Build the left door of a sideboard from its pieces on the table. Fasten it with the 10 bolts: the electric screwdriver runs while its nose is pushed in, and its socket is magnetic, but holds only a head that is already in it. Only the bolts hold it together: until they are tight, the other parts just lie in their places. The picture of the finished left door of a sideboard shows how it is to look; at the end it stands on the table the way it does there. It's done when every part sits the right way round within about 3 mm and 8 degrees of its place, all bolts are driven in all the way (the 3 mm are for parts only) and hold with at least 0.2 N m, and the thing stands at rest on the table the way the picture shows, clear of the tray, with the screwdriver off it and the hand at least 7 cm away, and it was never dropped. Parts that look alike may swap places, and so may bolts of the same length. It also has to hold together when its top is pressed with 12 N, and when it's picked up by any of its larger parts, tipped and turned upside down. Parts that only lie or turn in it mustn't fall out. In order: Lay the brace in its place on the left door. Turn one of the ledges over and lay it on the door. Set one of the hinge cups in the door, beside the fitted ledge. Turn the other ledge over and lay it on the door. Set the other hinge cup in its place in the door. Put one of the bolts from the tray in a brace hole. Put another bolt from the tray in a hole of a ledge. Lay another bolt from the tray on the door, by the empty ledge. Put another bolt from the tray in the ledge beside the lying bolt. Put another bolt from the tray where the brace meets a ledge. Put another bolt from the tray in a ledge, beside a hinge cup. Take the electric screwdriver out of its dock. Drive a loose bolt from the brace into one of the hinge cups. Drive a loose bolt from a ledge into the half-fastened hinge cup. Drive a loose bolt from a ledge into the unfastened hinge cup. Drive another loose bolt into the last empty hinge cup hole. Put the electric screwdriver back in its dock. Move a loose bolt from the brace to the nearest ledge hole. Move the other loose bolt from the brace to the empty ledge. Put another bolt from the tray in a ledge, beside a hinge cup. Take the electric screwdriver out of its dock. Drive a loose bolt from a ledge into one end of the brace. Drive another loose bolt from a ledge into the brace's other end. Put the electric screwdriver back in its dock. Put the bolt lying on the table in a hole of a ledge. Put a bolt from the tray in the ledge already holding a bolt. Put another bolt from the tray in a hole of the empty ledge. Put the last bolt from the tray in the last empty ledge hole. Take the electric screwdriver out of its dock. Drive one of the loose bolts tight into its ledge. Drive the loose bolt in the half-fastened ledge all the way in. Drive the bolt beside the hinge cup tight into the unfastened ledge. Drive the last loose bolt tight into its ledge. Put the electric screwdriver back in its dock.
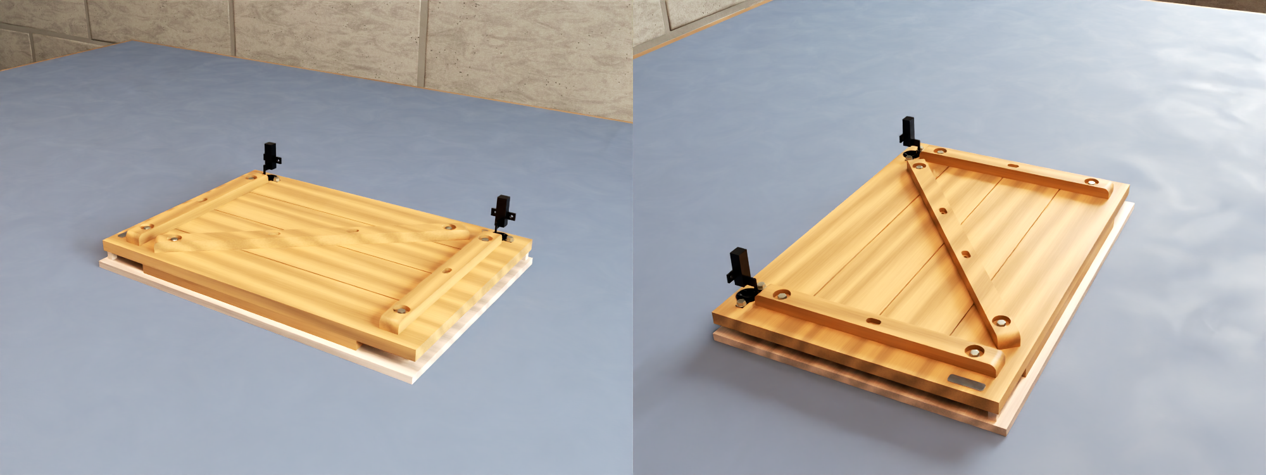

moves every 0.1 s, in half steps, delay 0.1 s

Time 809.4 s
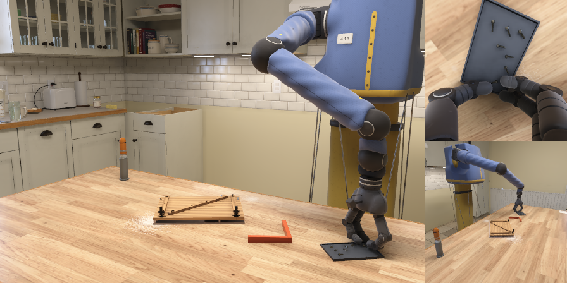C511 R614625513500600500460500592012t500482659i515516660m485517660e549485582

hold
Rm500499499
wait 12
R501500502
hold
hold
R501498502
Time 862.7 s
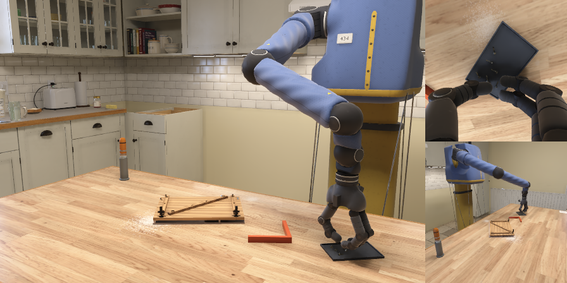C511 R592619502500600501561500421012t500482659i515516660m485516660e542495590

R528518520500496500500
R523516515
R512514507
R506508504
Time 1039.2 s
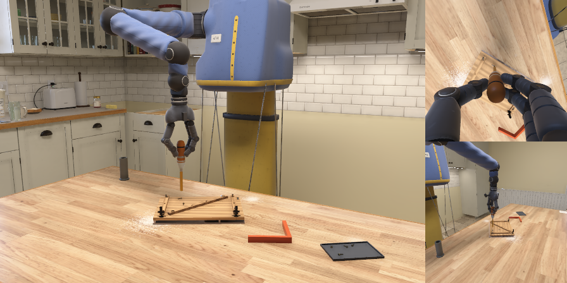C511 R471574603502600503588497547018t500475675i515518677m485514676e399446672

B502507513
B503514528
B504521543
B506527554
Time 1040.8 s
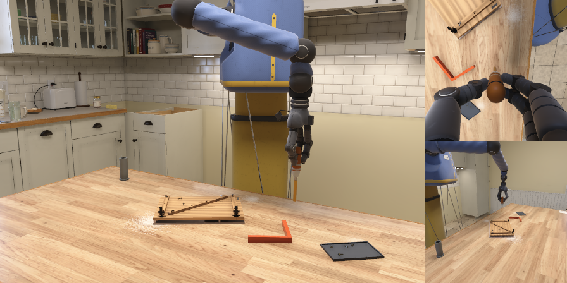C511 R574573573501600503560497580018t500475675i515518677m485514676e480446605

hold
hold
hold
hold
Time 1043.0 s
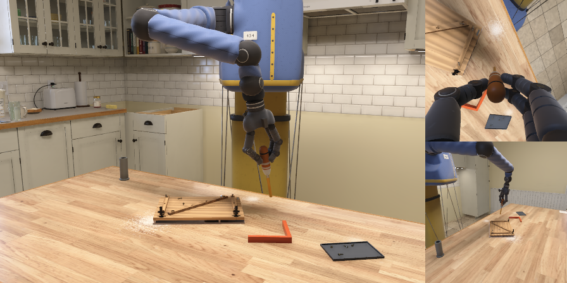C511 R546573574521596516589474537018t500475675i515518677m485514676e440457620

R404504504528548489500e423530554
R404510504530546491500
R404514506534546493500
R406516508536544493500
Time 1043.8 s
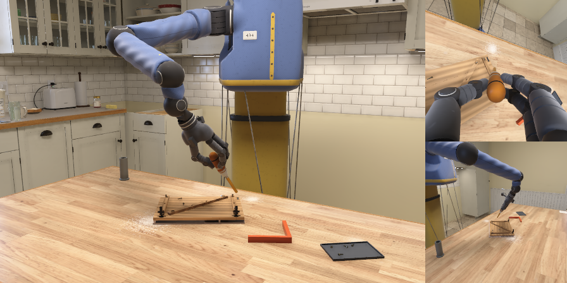C511 R504578577551580533582467454018t500475675i515518677m485514676e413469641

R424514506542538499500e514494490
R436518507540532501500e526498479
R454516509532524501500m500488495e529496473
R466510507522516501500e527494477
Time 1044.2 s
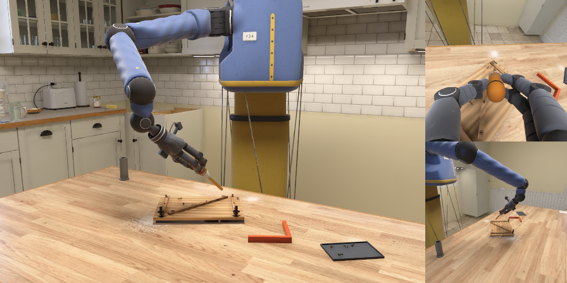C511 R484583579564566540561489422018t500475675i515518677m485514676e413467640

R472502507510508502500
R476508513
R488512512
R500516506
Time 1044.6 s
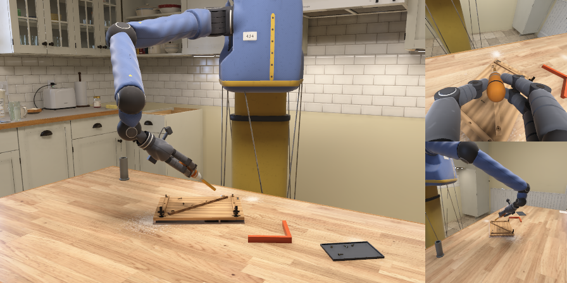C511 R478585580567562541554498416018t500475675i515518677m485514676e413466640

R504510504
hold
hold
hold
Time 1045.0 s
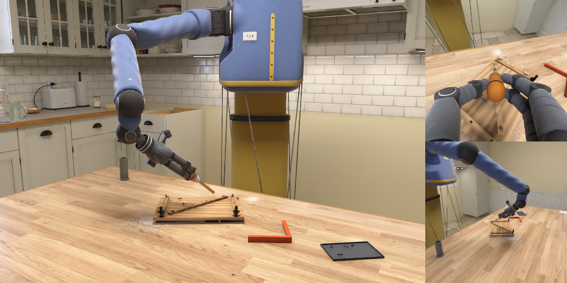C511 R477588581567562542555497416018t500475675i515518677m485514676e414468639

hold
hold
R504496502502500500500
hold
hold
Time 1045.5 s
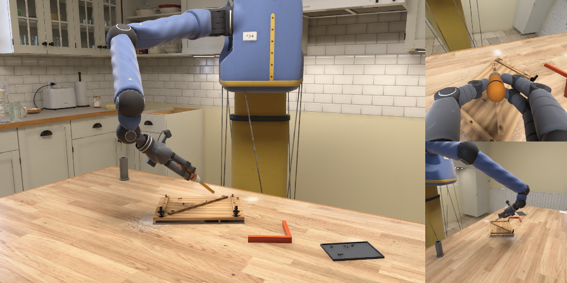C511 R477588581566562542555498416018t500475675i515518677m485514676e415468639

hold
hold
hold
hold
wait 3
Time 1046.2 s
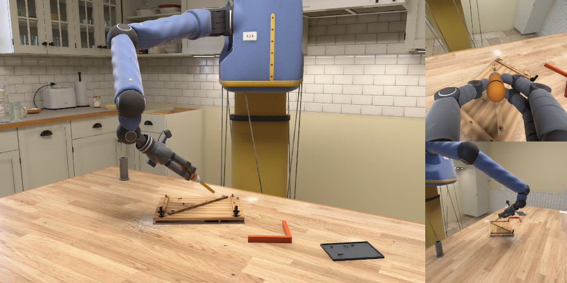C511 R477588581566562542555498416018t500475675i515518677m485514676e415468639

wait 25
R502496504500500498500
R506500506496496496500
R512504510492492494500
R520506516486486490500
R524510519482482486500
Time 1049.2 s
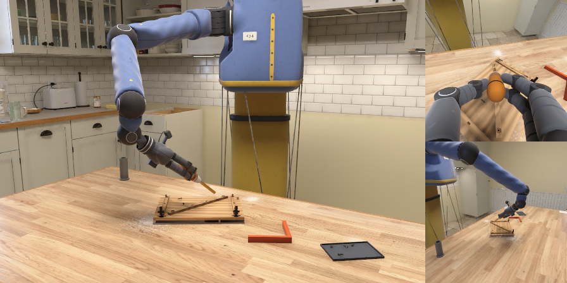C511 R478588582567561542557495418018t500475675i515518677m485514676e415468639

R524510519484482486500
R520506518488486488500
R512500510492492492500
R506498506
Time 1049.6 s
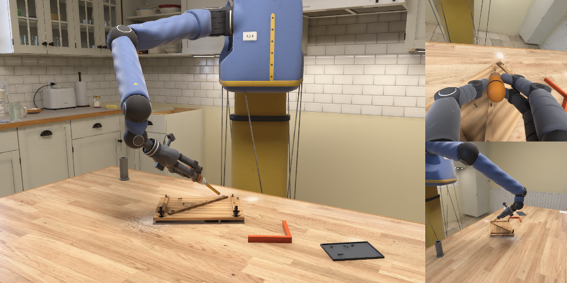C511 R482591585567560543565480427018t500475675i515518677m485514676e414469640

hold
hold
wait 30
R502498502m500489496
R502500502
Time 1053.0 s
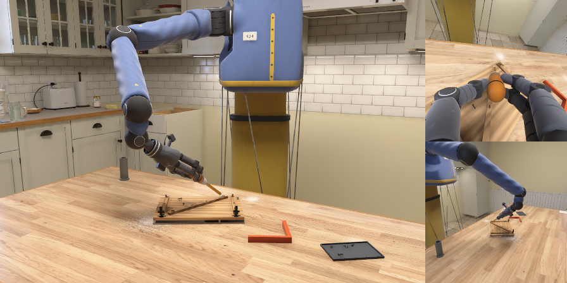C511 R483592586567560543566477429018t500475675i515518677m485514676e414469640

R504504504i500480491
hold
R504500504
R504498502
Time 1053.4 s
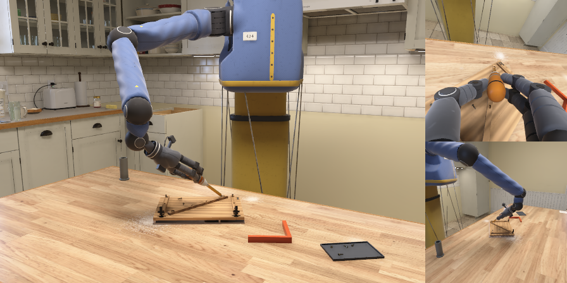C511 R483593586567560543566477429018t500475675i515518677m485514676e415470640

R506498504
hold
R504498504
R504500506
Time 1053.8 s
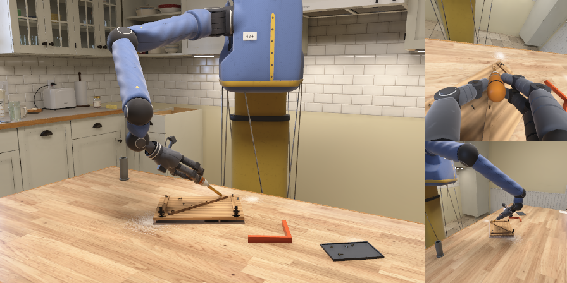C511 R484593586567560543566477429018t500475675i515518677m485514676e415471640

R504500506e506498494
R504498504
R504498504
R506500506
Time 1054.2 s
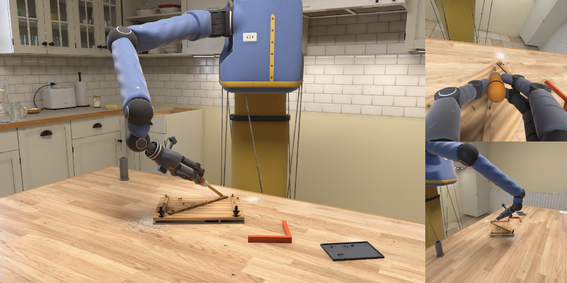C511 R484594587567560543566477429018t500475675i515518677m485514676e414470640

hold
R502494502
hold
hold
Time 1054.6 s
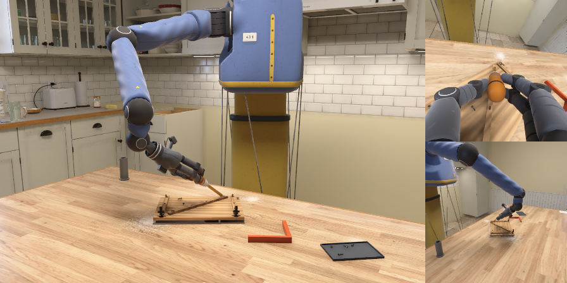C511 R484594587567560543566477429018t500475675i515518677m485514676e414470640

hold
hold
hold
hold
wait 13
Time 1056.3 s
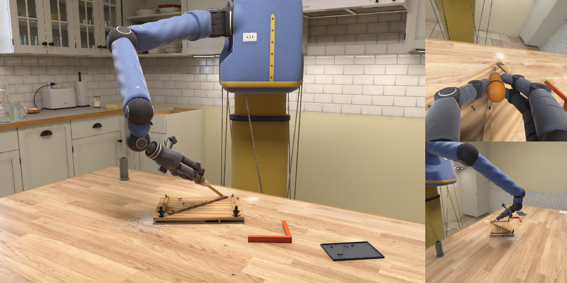C511 R484594587567560543566477429018t500475675i515518677m485514676e414470640

hold
hold
hold
hold
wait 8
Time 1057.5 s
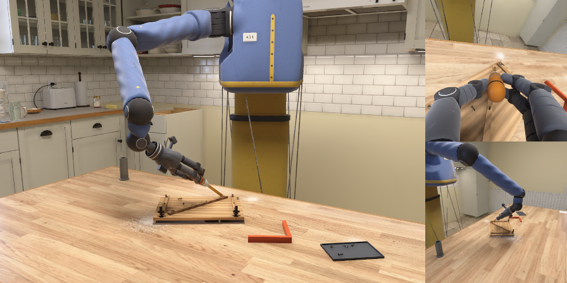C511 R484594587567560543566477429018t500475675i515518677m485514676e414470640

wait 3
R500496502500502502500
R500496500502502502500
R500496502508508506500
R500496502514514512500
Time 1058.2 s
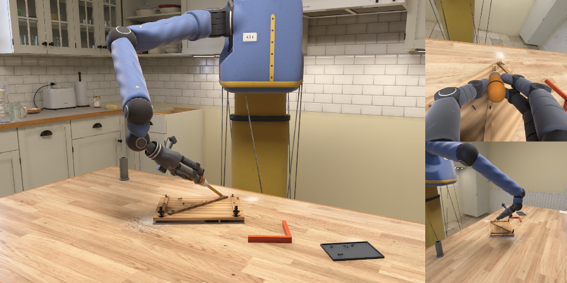C511 R484594586567560543566478428018t500475675i515518677m485514676e414470640

R500496504516516512500
R504496502512512508500
R502498504506506504500
R504498504
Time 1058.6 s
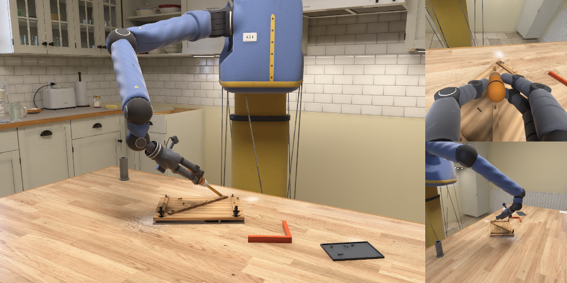C511 R484594587567561543559491420018t500475675i515518677m485514676e413472641

hold
R504498502
R504498504
hold
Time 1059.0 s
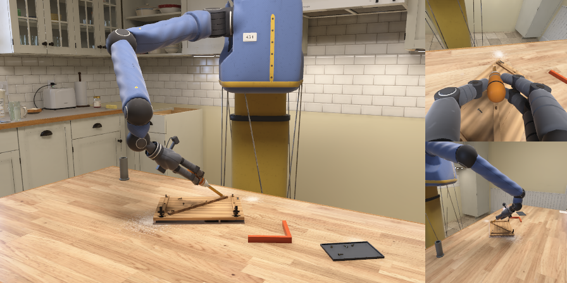C511 R484594587567561542559491419018t500475675i515518677m485514676e413472641

R504498504m500488495
R504500504
R502496502
hold
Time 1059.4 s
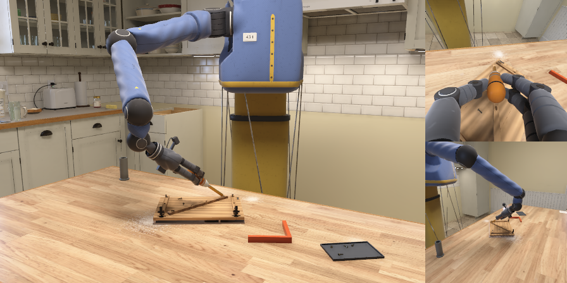C511 R484595587567560542559491419018t500475675i515518677m485514676e413473641

hold
hold
hold
hold
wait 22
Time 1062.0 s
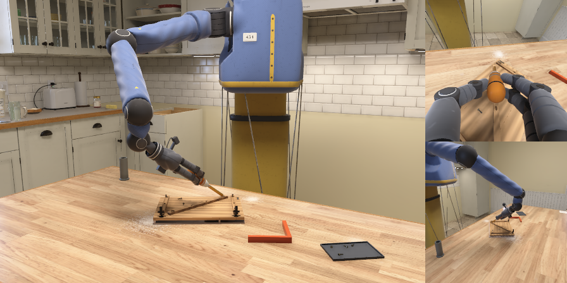C511 R484594587567560543559491419018t500475675i515518677m485514676e413473641

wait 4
R498490500
R490484494
R482476488498502502500
R476470485496502504500
R474470485496500504500
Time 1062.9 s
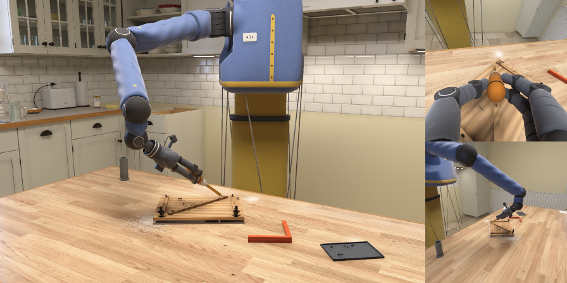C511 R482592585567561542558491419018t500475675i515518677m485514676e412471642

R478474487496500504500
R490482492
R498492498
hold
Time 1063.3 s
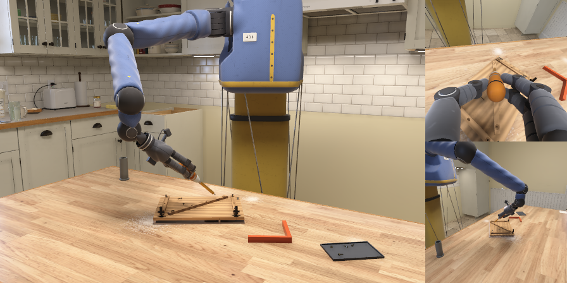C511 R477587582566564540558491419018t500475675i515518677m485514676e411466642

hold
hold
hold
hold
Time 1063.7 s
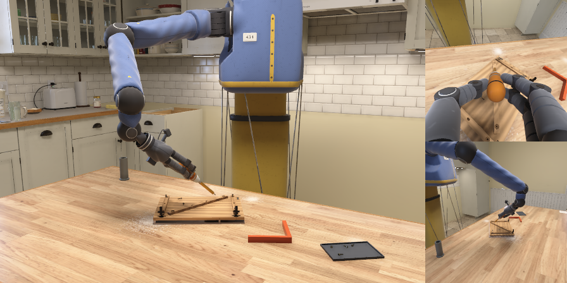C511 R477588582566564540558491419018t500475675i515518677m485514676e411466642

hold
hold
hold
hold
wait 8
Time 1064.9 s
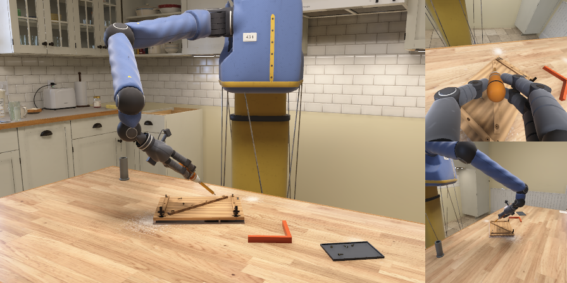C511 R477588582566564540558491419018t500475675i515518677m485514676e411466642

hold
hold
hold
hold
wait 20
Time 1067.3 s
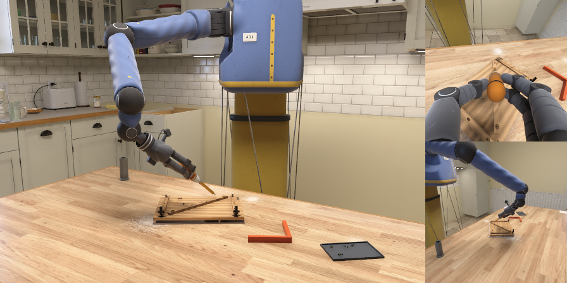C511 R477588582566564540558491419018t500475675i515518677m485514676e411466642

hold
hold
hold
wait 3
R500490500496498500500
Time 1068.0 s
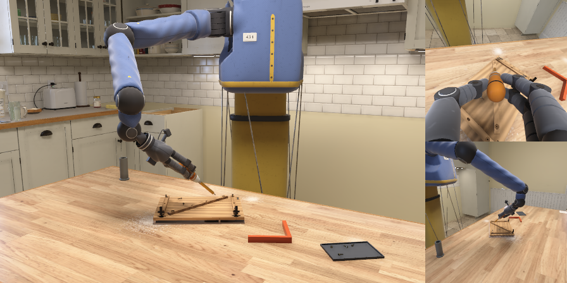C511 R477588582566564540558491419018t500475675i515518677m485514676e411466642

R498484494490494502500
R492474486480486504500
R488464478470478509500
R481454470460470511500
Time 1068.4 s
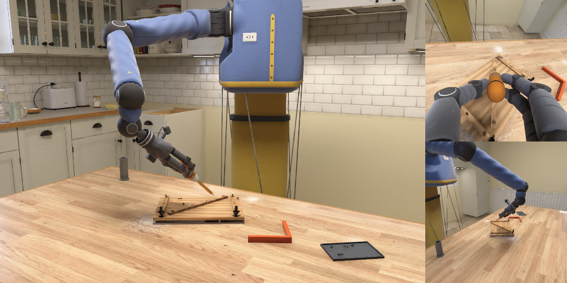C511 R475585580563568538563485423018t500475675i515518677m485514676e409463642

R475450469454462513500
R473450467454458517500e494422498
R475450469456456519500
R479454470458452519500
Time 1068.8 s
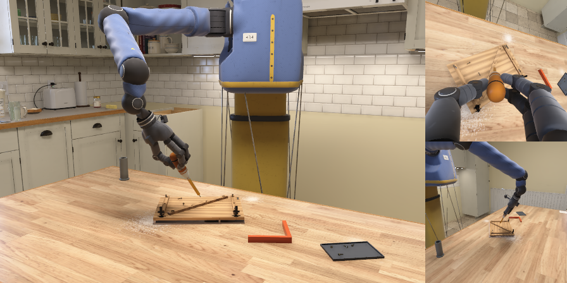C511 R469576572546584528582471451018t500475675i515518677m485514676e406447643

R481458470462450521500
R485468474465450525500
R492474478469452527500e520446486
R498478486475454525500
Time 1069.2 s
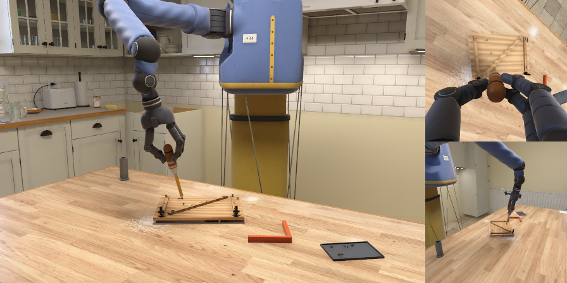C511 R464569565523596514597477493018t500475675i515518677m485514676e406433643

R504484492481460522500e514484488
R502494496486474516500e504512494
R494496488492488508500
R488504488498496504500
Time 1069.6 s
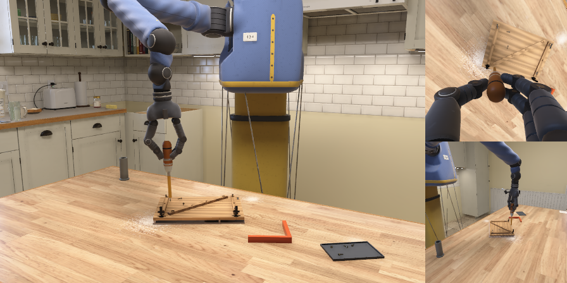C511 R463566562505600502597494524018t500475675i515518677m485514676e408427642

R492510488
R498510494
R500502498
hold
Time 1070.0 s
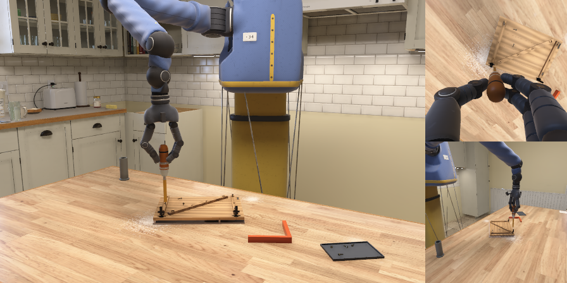C511 R460569559504600502596496526018t500475675i515518677m485514676e410429640

hold
hold
hold
hold
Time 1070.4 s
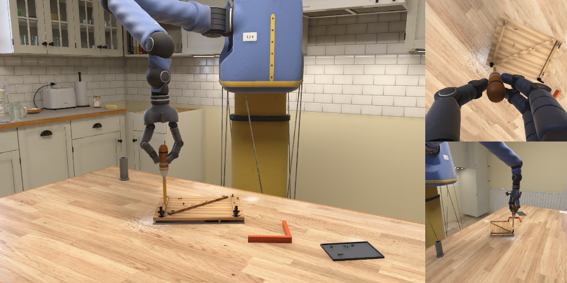C511 R460569559504600502596496526018t500475675i515518677m485514676e410429640

hold
hold
hold
hold
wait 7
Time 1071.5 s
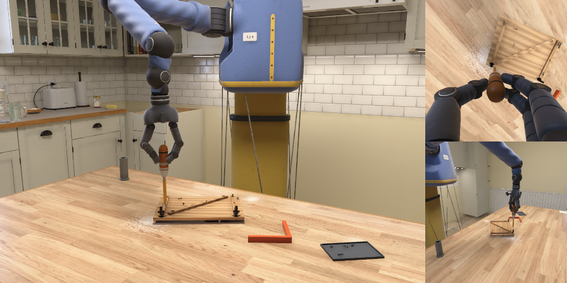C511 R460569559504600502596496526018t500475675i515518677m485514676e410429640

hold
hold
hold
hold
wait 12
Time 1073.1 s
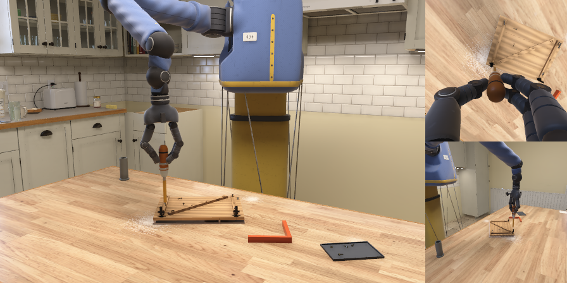C511 R460569559504600502596496526018t500475675i515518677m485514676e410429640

hold
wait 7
R502504504
R502516506502498502500
R504524506
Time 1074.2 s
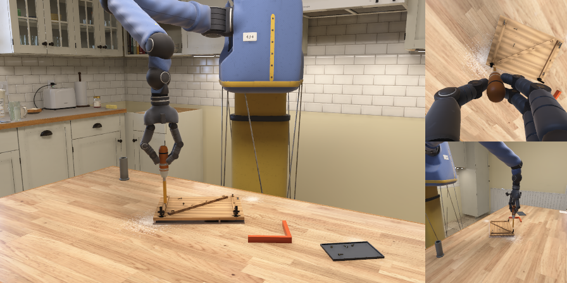C511 R460570559504600502596496526018t500475675i515518677m485514676e410429640

R504524502502500502500
R502526502
R500524504
R500512504
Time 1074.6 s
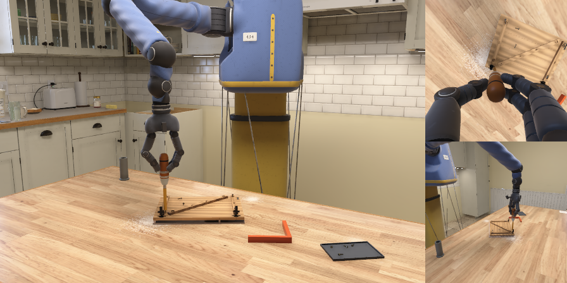C511 R460577559503600504596497527018t500475675i515518677m485514676e412433638

hold
hold
hold
R504496502
hold
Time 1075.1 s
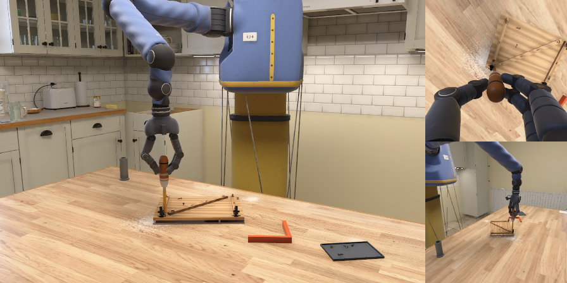C511 R460578559503600503596497527018t500475675i515518677m485514676e412434638

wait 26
Rm500489496
hold
hold
hold
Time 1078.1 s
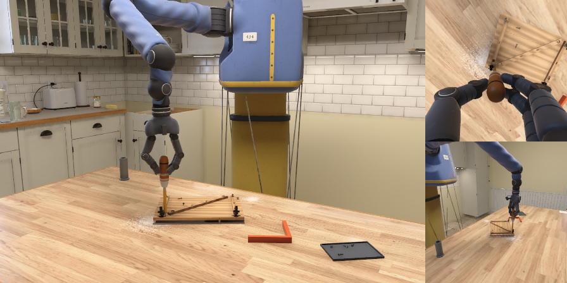C511 R460578559503600503596497527018t500475675i515518677m485514676e412435638

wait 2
R500496504
R500498504
R502500504
R502502502
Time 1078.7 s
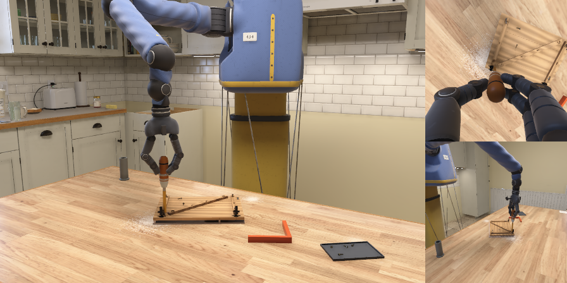C511 R460579560503600503596497527018t500475675i515518677m485514676e412435638

R502496502
hold
R502496502
hold
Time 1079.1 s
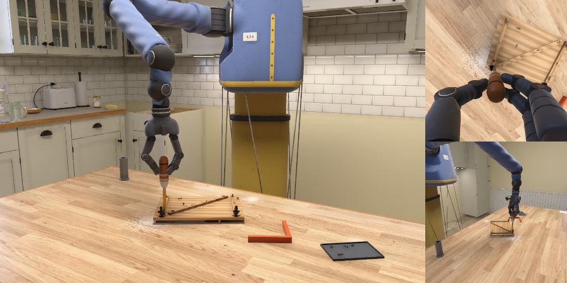C511 R460579560503600503596497527018t500475675i515518677m485514676e412435638

hold
hold
hold
hold
hold
hold
hold
Rm500489495
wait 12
Ri500481492
hold
hold
hold
hold
hold
hold
hold
hold
hold
hold
hold
R502492502
R502490500
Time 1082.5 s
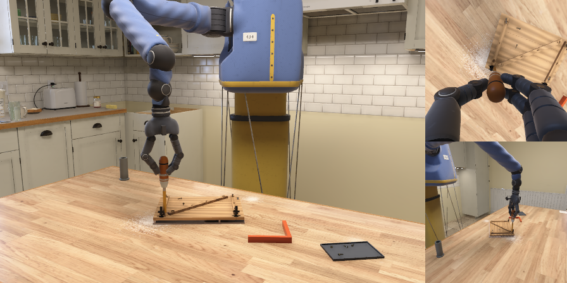C511 R460579560503600503596497527018t500475675i515518677m485514676e412435638

R504492500
R506494500
R504496500
R502498502
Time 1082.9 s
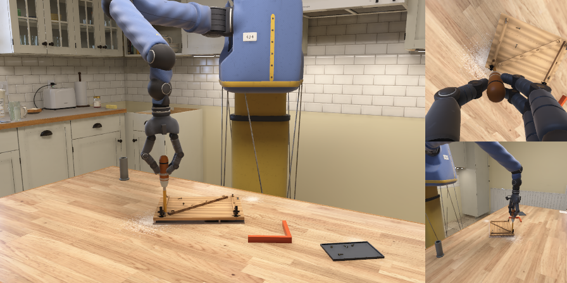C511 R460578559503600503596497527018t500475675i515518677m485514676e412435638

R502500504
R504500502
R504500502
R504500502
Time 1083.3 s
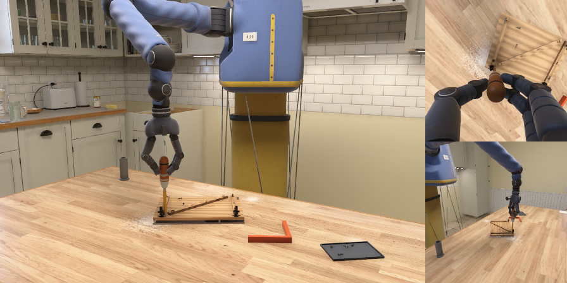C511 R460579559503600503596497527018t500475675i515518677m485514676e412435638

R502500502
R502500502
R502500502
R502500500
